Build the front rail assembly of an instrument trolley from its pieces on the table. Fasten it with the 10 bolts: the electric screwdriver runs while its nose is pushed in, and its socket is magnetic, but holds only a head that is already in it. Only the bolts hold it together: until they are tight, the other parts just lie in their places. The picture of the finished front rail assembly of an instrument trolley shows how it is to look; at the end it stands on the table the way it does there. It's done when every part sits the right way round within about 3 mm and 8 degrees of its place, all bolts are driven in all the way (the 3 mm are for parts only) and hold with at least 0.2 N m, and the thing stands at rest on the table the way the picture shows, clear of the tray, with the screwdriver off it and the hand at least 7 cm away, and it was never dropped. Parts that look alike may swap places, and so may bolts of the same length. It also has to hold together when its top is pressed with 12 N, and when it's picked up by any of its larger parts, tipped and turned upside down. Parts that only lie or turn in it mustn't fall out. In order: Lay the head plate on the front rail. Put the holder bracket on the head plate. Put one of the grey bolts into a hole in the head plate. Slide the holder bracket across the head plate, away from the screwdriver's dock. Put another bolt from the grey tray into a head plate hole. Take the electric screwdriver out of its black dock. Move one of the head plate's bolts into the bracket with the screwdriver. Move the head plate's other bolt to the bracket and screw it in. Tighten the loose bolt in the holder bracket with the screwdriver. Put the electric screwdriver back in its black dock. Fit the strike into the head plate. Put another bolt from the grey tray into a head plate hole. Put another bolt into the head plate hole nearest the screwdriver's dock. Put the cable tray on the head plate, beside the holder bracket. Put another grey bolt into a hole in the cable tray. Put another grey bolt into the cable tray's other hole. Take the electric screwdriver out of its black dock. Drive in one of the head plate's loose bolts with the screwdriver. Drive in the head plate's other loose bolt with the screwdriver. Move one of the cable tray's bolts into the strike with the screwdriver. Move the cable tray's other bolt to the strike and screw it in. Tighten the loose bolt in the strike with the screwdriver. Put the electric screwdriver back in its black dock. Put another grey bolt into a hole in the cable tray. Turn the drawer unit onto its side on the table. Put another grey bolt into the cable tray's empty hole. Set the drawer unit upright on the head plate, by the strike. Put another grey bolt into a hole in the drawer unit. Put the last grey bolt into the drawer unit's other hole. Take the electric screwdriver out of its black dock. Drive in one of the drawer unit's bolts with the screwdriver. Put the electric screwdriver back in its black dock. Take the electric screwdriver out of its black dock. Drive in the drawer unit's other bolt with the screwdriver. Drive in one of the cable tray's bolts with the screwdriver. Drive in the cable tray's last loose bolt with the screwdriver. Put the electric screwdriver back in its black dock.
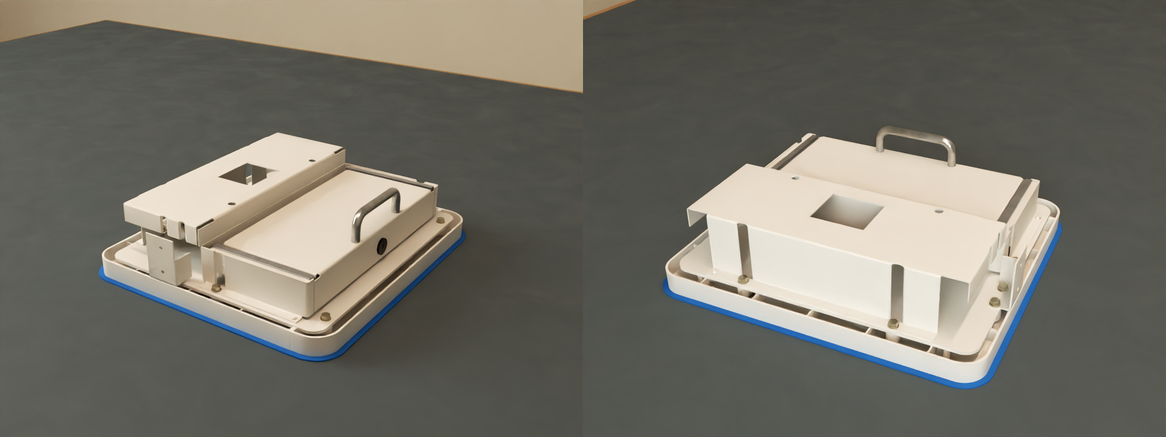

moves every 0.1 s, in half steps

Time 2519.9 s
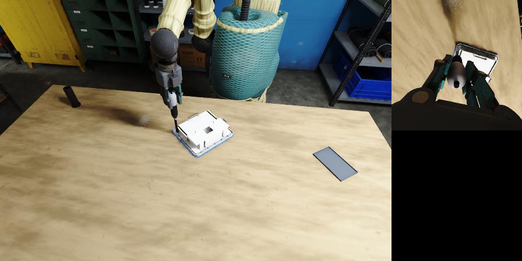C547 R481635412503600502579497561033e511525515

R502502500
hold
R500504500
R500506500
R500510500
R502512500
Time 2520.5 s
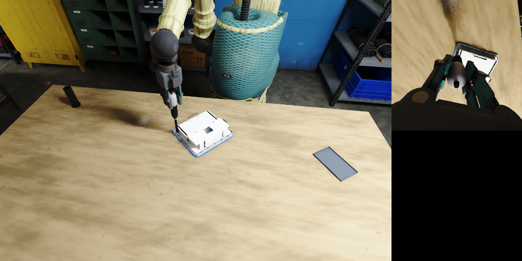C547 R481635412503600502579497561033e511525515

R502512500
R502510500
R502510500
hold
hold
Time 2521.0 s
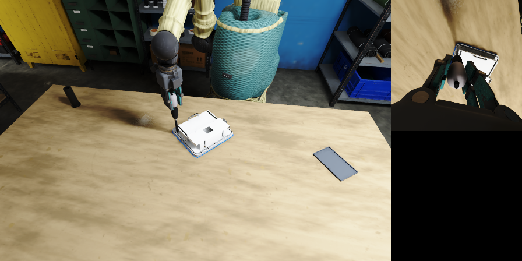C547 R481636412503600502579496561033e511525514

hold
hold
R500508500
hold
hold
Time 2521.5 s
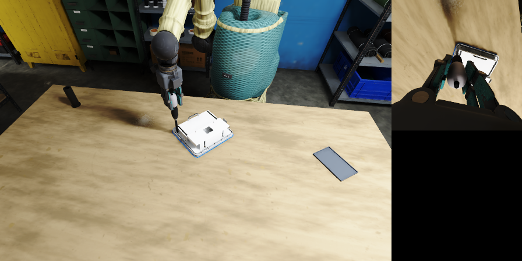C547 R481636412503600502579496561033e511525514

R500506500
hold
hold
hold
R500506498
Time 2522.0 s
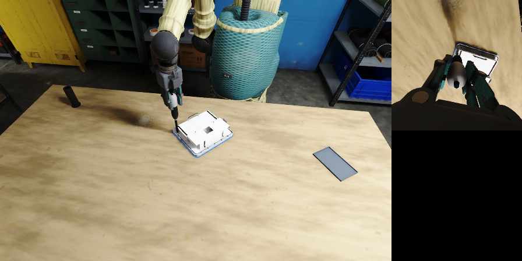C547 R481636413503600502579496561033e511525514

hold
hold
R500508498
hold
hold
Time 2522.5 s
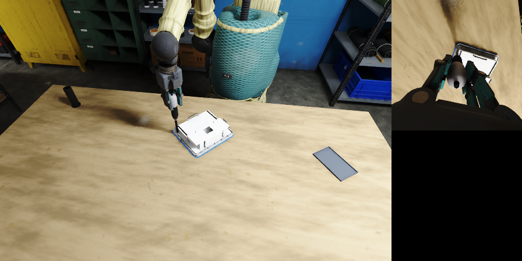C547 R481637412503600503579496561033e511525514

R498508500
hold
hold
R500508498
hold
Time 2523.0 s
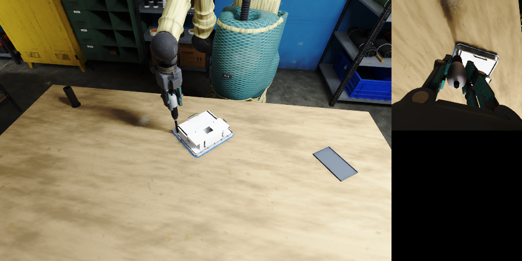C547 R481637412503600503579496561033e510525514

hold
hold
hold
hold
hold
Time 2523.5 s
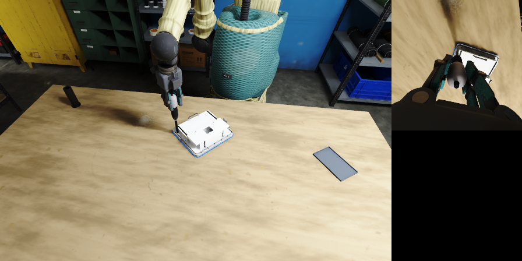C547 R481637412503600503579496561033e510525514

hold
hold
hold
hold
hold
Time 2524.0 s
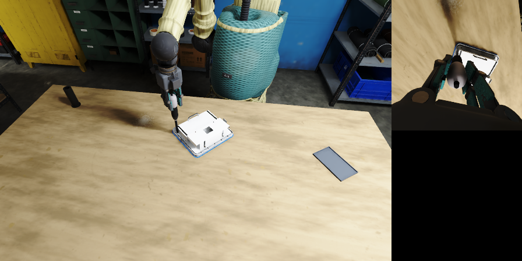C547 R481637412503600503579496561033e510525514

hold
hold
hold
hold
R500494498
R502472498
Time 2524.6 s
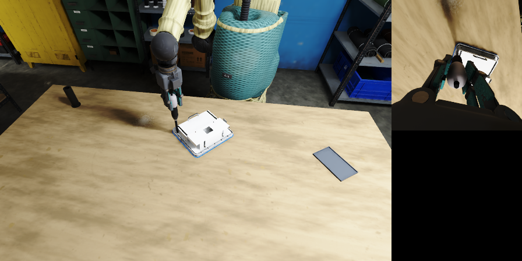C547 R481636412503600503579496561033e510525514

R502466500
R502474502
hold
hold
hold
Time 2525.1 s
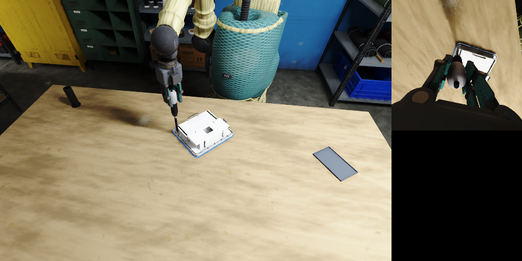C547 R481632412503600502579497561033e512524516

hold
hold
hold
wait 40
R500486500
R500472500
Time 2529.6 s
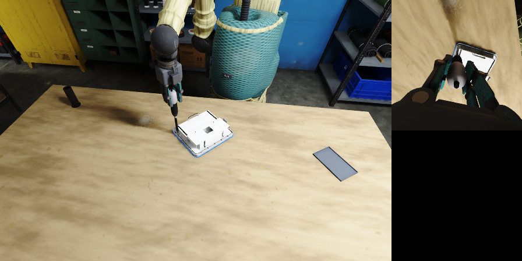C547 R481631412503600502579497561033e512524516

R512462503504500492500
R530462503509502484500
R544476502513502477500e464504494
R554488503517502473500
R554496505523498471500
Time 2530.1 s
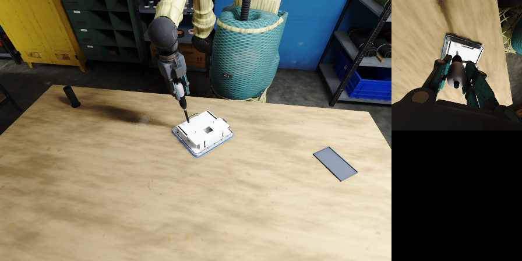C547 R490624413518598511578479558033e506525516

R556500505525496473500
R556500505527494477500
R552496508529490481500
R548494510529484485500
R544496510529480487500
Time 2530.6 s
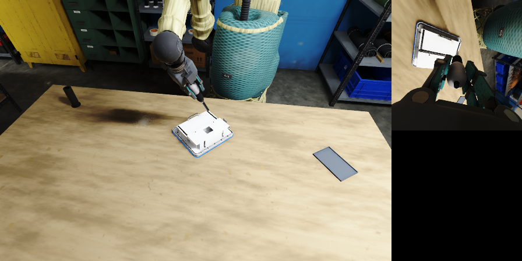C547 R503623415533587537567451555033e502531505

R540498510528478491500e498528454
R537498512528476495500
R533500514526474499500e498526462
R531500515522472501500e483524469
R527498517518470505500e495518476
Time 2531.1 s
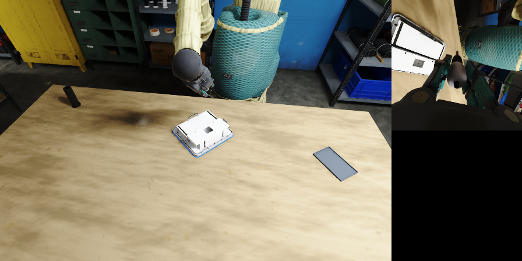C547 R513623418523574563553436556033e501537495

R527498517516470507500
R531498519512468509500
R529500521506468510500
R527500523495470512500e525486517
R527500525487472511500e499478532
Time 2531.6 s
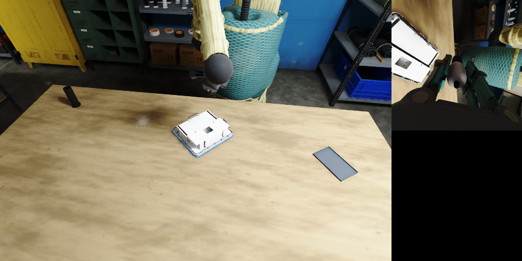C547 R520623424496571571541437566033e509537494

R523502525478476509500e496470546
R523500523472482505500
R519498521468488501500
R515500519466490496500
R511500517468490495500e469468565
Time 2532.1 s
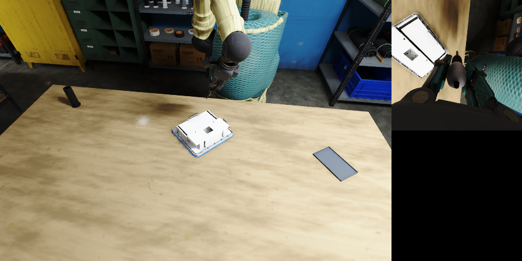C547 R525624430483586547531459586033e509527510

R511498515468492493500e437478559
R511498513466492490500e421486556
R511498513469492489500e415492554
R509498512469492487500e412498550
R510502510469490485500e408504548
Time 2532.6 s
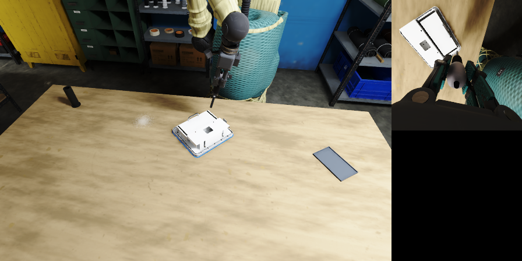C547 R528625433488598517520485597033e490523525

R509508512471490485500e422506544
R508516510475492487500e432510535
R506522506484494491500e445514511
R502524502494498496500e462516492
R500516500
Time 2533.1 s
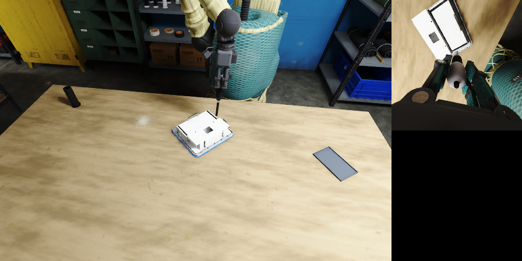C547 R530630435498600498513502599033e473526531

hold
hold
hold
hold
hold
hold
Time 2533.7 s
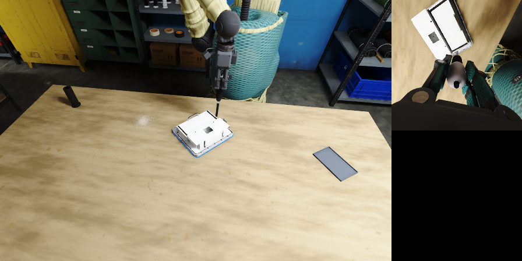C547 R530630436498600498513503599033e473526531

hold
hold
hold
hold
hold
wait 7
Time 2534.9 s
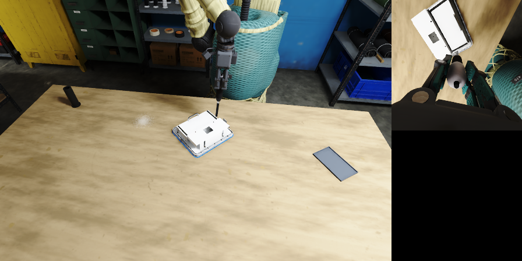C547 R530630436498600498513503599033e473526531

hold
hold
hold
hold
hold
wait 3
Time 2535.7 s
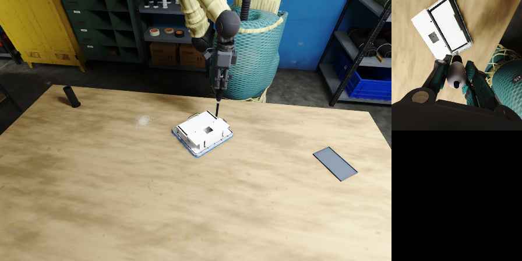C547 R530630436498600498513503599033e473526531

hold
hold
hold
hold
hold
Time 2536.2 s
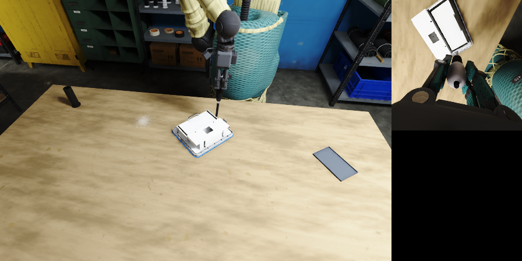C547 R530630436498600498513503599033e473526531

hold
hold
hold
hold
hold
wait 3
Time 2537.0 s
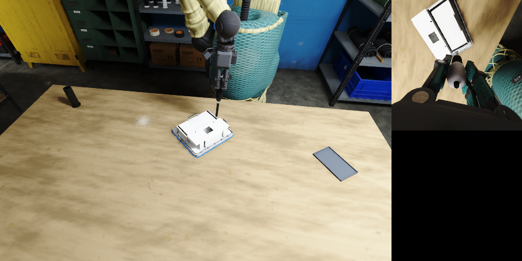C547 R530630436498600498513503599033e473526531

hold
hold
hold
hold
hold
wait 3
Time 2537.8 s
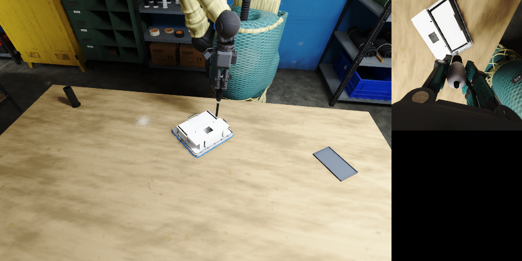C547 R530630436498600498513503599033e473526531

hold
hold
hold
hold
hold
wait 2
